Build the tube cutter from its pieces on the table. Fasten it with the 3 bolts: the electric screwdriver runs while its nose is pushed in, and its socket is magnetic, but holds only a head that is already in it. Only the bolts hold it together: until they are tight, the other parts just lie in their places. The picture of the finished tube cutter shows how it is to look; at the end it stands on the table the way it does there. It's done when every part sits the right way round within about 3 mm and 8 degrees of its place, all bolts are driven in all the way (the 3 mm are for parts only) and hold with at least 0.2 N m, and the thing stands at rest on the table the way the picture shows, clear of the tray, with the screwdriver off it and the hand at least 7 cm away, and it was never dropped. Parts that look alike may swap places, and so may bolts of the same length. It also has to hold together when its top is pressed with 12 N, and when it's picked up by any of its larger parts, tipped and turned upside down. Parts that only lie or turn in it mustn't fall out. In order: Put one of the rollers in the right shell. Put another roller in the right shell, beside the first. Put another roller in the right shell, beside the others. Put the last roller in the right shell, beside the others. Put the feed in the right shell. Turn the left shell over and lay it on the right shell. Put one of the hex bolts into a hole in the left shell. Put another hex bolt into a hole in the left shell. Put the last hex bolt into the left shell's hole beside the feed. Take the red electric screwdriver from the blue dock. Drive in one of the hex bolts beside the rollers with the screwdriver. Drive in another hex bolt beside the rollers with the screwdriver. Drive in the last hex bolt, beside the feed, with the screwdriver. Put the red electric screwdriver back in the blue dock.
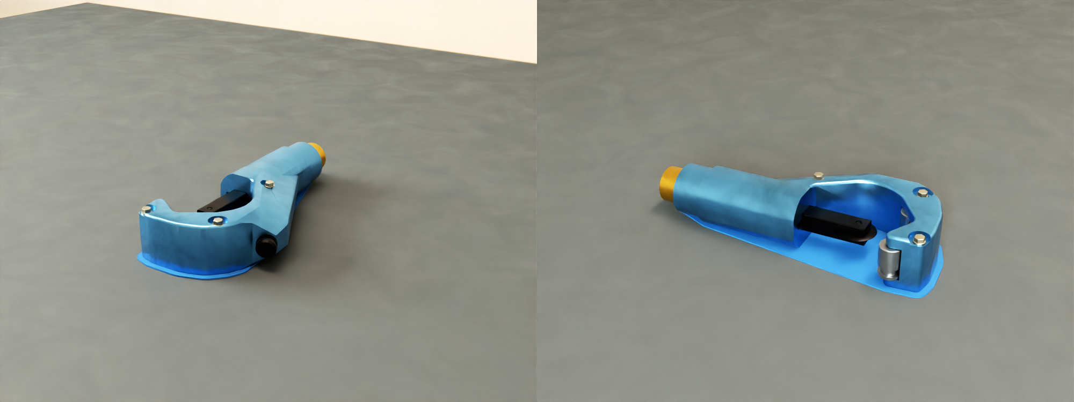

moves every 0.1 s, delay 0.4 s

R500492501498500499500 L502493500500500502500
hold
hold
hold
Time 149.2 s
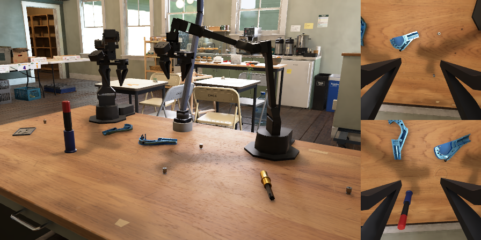C515 R430551571500600501585501447066 L497541546501600500585499447066

hold
hold
hold
hold
hold
hold
hold
hold
hold
hold
hold
hold
hold
hold
hold
hold
hold
hold
hold
hold
hold
hold
hold
hold
hold
hold
hold
hold
hold
hold
hold
hold
hold
hold
hold
hold
hold
hold
hold
hold
hold
hold
hold
hold
hold
hold
hold
hold
hold
hold
hold
hold
hold
hold
hold
hold
hold
hold
hold
hold
hold
hold
hold
hold
hold
hold
hold
hold
hold
hold
hold
hold
R500493501
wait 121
L502492500500500503500
L505491500500501504500
L507492500499502505497
L511499500498504505500
L515507501497507507493
L521520502496510508500
L526531502495513508495
L530539502494515509500
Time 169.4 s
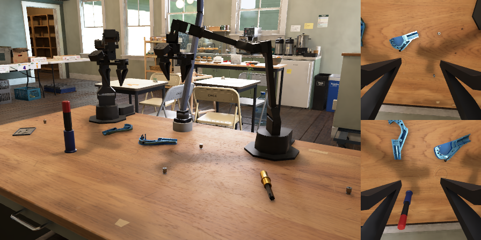C515 R430551571500600501585501447066 L497543546502600499584498446063

L531544502494516509496
L532548502493517509500
L531550502493517509495
L531551503493518509500
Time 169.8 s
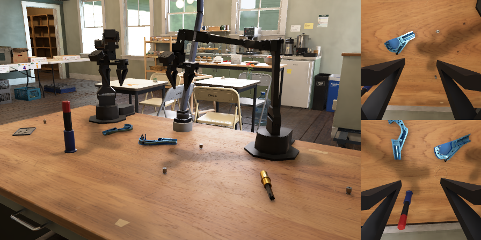C515 R430551571500600501585501447066 L502553546498600495578499437054

L530551504494518509495
L530550505494517509500
L528547506494516509497
L525541506495514508500
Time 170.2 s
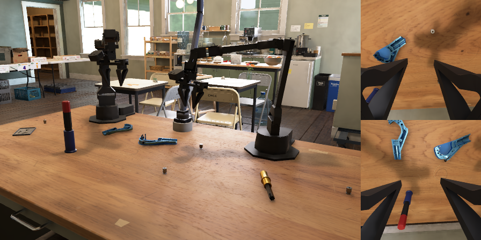C515 R430551571500600501585501447066 L512571547491599489566497425044

L520532506497512507500
L513520504498509506500
L507509503
hold
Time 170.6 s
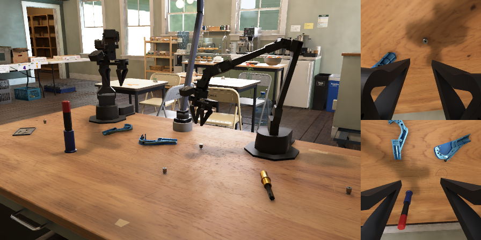C515 R430551571500600501585501447066 L521589548483597484552495414036

hold
L499494501
hold
hold
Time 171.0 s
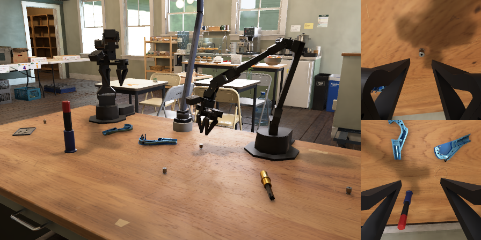C515 R430551571500600501585501447066 L526598549479596483544494410036

hold
hold
hold
hold
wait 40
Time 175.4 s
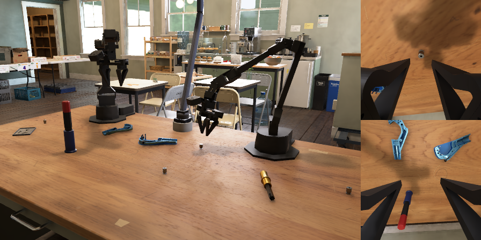C515 R430551571500600501585501447066 L526598549478596483543494410036

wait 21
L498494501
L498498500500500501500
L498502499500500500503
L498506499
L496511498500500500492
L496516497
L495519496500500500496
L495519496
L495518496
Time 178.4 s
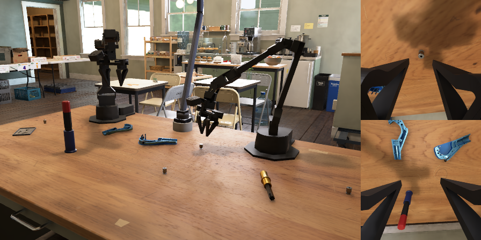C515 R430551571500600501585501447066 L526599549478596483543494410039

L496515497
L497513498
L498512498501500500500
L499512498
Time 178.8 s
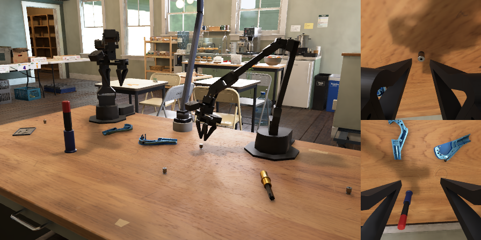C515 R430551571500600501585501447066 L524604548478596483543494410030

L499510498
L499509499
hold
L500504499
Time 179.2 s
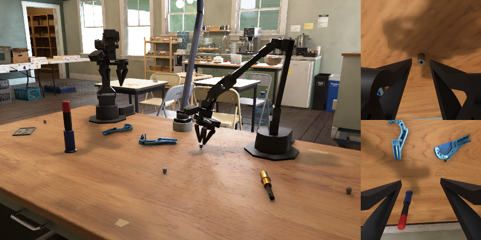C515 R430551571500600501585501447066 L523608548478596484543494410030

hold
hold
L500501499500500500470
hold
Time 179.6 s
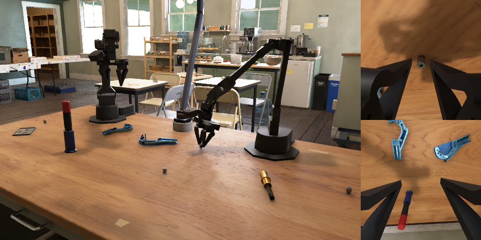C515 R430551571500600501585501447066 L523610547478596484543495410030

hold
hold
hold
hold
hold
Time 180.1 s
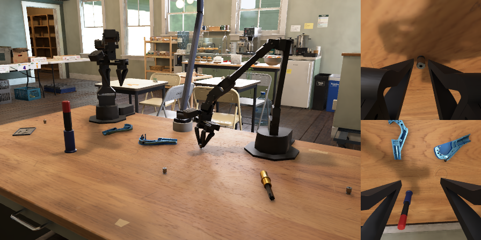C515 R430551571500600501585501447066 L523610547478596484543495410020

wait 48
R497490503497501499500 L497496500500500501500
R494488506496502498500 L495489501501500503500
R485491512496506497500 L494484501
R473494519496510497496 L494478501
R461500528496515496500 L488470502
R452506535497518496497 L483464504
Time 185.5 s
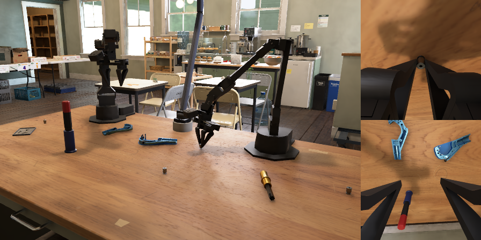C515 R430551571500600501585501447066 L523610547478596484543495410013

R445510540497521496500 L473463508500500504500
R442513542498522496497 L464465513499500503500
R442516543498523496500 L454466519499500502500
R442518543498523495500 L447470522
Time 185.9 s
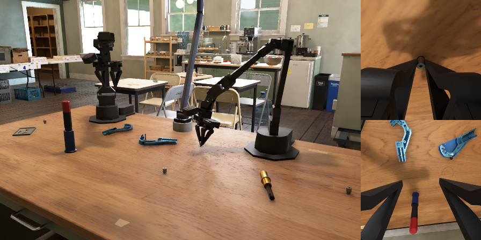C515 R422554577502600502578500438060 L523607547479597484543494410013

R443519543498524496500 L443474524
R444519542498524496496 L440478524500500501500
R444519541498524496500 L439482526
R443519541498523496497 L439485528500501502500
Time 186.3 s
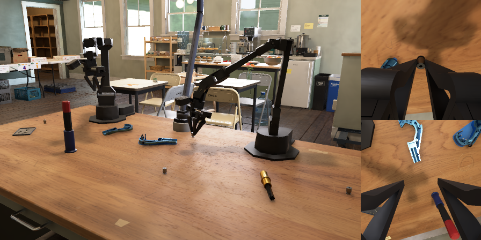C515 R404561589506600502562498422057 L513597551478596483543494410013

R442520541499524496500 L438487528
R442520541499524497500 L438489528
R442521541500525496500 L438493527
R442522540501525496495 L440498526
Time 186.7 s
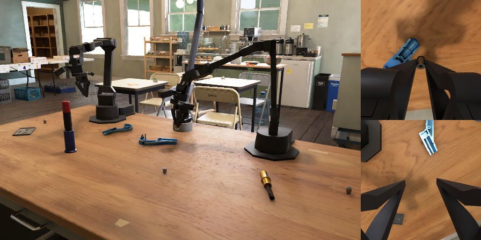C515 R387569601511599501540497409050 L495592558478596483544494410013

R441522539501525496500 L446503524
R439523537501524496500 L454507520
R438524537501524496500 L468511514
R437524537501524496495 L480514508500501501500
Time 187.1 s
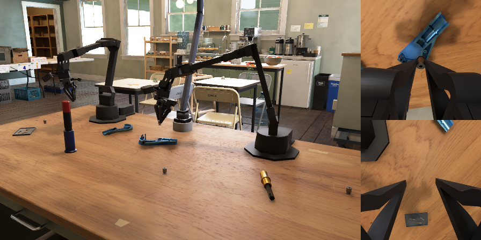C515 R369576613515599500516497401046 L476590566478596483543494410013

R436523537500525497500 L490512505
R435522537500525498500 L494509503
R436522538500525498500 L495503503
R437521539501524498497
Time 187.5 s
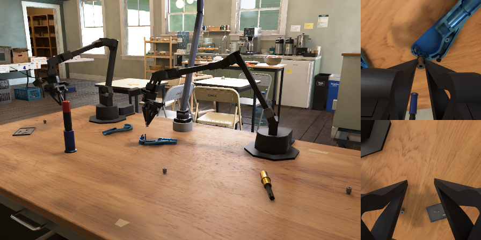C515 R351583625520598497491499400041 L464594571478596482543493410013

R443520537501522498500 L498499502
R450518533501520498500
R462513525501515499500
R474507516500510500500
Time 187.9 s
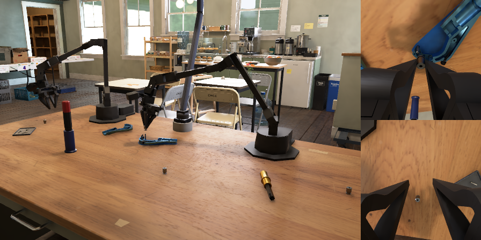C515 R332591637523597493465501406037 L462598572478596483543493410013

R484502509
hold
hold
hold
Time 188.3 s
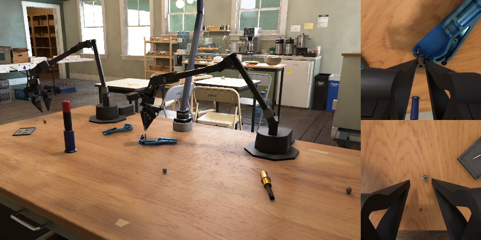C515 R320597646525596490449504414037 L462598572478596483543493410013

hold
hold
hold
hold
hold
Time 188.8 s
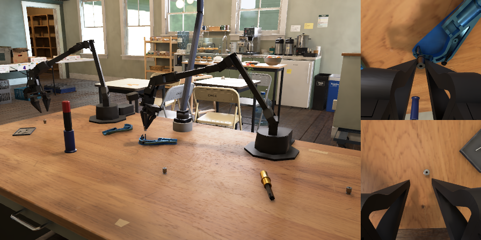C515 R317598648525596489445505416037 L462599572478596483543493410013

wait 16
L498496501
hold
hold
hold
hold
hold
hold
hold
hold
hold
L498496501
L498497502
L499498502500500501500
L499500504
L498502505
L498503506501501501500
L497503505501501502500
L497502504
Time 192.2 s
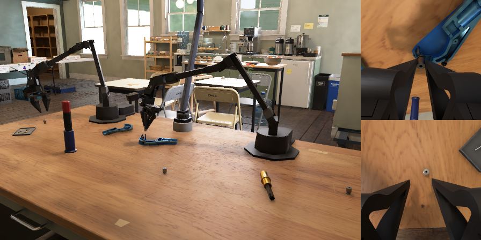C515 R317598648525596489445505416037 L462599572478596483543493410013

L498502503
L499502502
L499502501
L500503501500500500500
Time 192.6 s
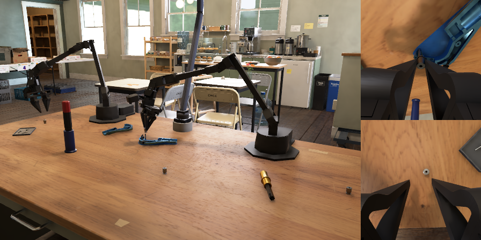C515 R317598648525596489445505416037 L462601573478596483543493410013

L500504501
L500504501
hold
L501503500
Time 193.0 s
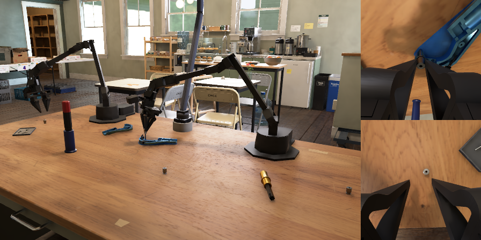C515 R317598648525596489445505416037 L462602573478596483542494410013

hold
hold
hold
hold
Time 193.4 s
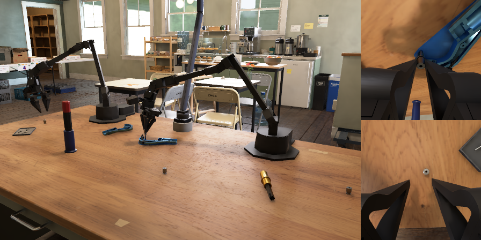C515 R317598648525596489445505416037 L462603573478596483542494410013

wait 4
L501499500500500500508
R496497499
L501501500
L500502500
L500504501
L500506501
L499507500500500501508
